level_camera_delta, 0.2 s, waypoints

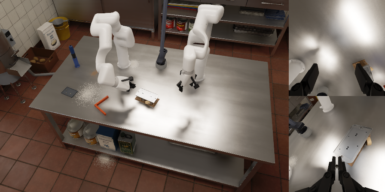R -146 1261 1192, 72 62 32, 13 34 -93, 6. L 237 1185 1096, 0 100 0, -83 0 -55, 84. Camera 2156, -3 76 65, 100 4 0

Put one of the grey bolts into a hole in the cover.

R585517485485482455494 L500500500
